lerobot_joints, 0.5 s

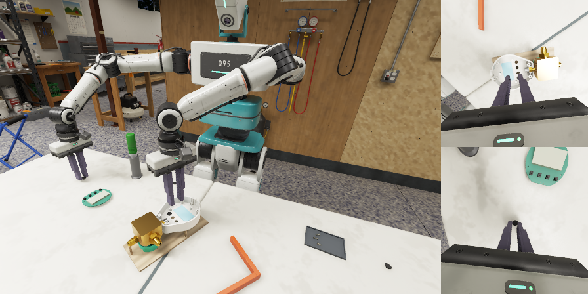R joints 85 62 -117 72 -82 59 -77, 473 -489 23, 0 1 -100, 100 -8 0, 14. L joints 100 -2 -125 63 -64 64 121, 525 -1 115, 0 0 -100, 90 -43 0, 22. Torso joints 391. Base. Camera 933 280 540, -84 -30 -45, -36 93 4
{"right_j1.pos": 84.7, "right_j2.pos": 62.0, "right_j3.pos": -116.8, "right_j4.pos": 71.7, "right_j5.pos": -81.9, "right_j6.pos": 59.5, "right_j7.pos": -77.2, "right_grip.pos": 11, "left_j1.pos": 99.5, "left_j2.pos": -1.7, "left_j3.pos": -124.9, "left_j4.pos": 63.5, "left_j5.pos": -63.7, "left_j6.pos": 64.2, "left_j7.pos": 120.7, "left_grip.pos": 18, "t1.pos": 391.3, "forward.pos": 0.0, "left.pos": 0.0, "turn_left.pos": 0.0}

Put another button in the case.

{"right_j1.pos": 89.3, "right_j2.pos": 58.8, "right_j3.pos": -116.1, "right_j4.pos": 82.4, "right_j5.pos": -86.7, "right_j6.pos": 63.4, "right_j7.pos": -59.2, "right_grip.pos": 9, "left_j1.pos": 102.7, "left_j2.pos": 16.6, "left_j3.pos": -126.9, "left_j4.pos": 82.0, "left_j5.pos": -71.1, "left_j6.pos": 60.0, "left_j7.pos": 115.1, "left_grip.pos": 18, "t1.pos": 389.1, "forward.pos": 0.0, "left.pos": 0.0, "turn_left.pos": 0.0}
